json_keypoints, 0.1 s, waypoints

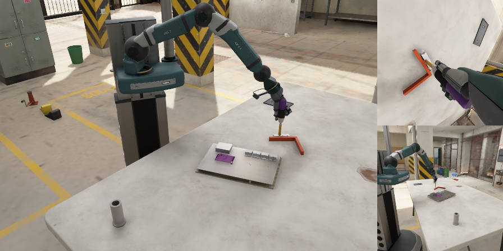R 390 624 146, 79 32 -52, -61 51 -60, 0, tips 71 93 78, 22 52 87, 5 42 73. Base. Camera 1520 -133 815, -85 21 -48, 26 96 -4
{"arm": {"points": [295.5, 585.6, 208.6, 396.3, 618.9, 151.6, 384.0, 629.2, 139.5], "thumb": [70.9, 93.0, 78.0], "index": [22.0, 51.9, 86.6], "middle": [4.8, 42.1, 73.1]}, "base": [0.0, 0.0, 0.000]}

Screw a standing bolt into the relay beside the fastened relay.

{"arm": {"points": [297.2, 586.1, 207.0, 397.7, 620.8, 150.5, 385.4, 630.8, 138.3], "thumb": [64.5, 95.6, 79.6], "index": [22.0, 50.1, 81.9], "middle": [4.9, 43.3, 66.6]}, "base": [-0.1, 0.0, 0.001]}
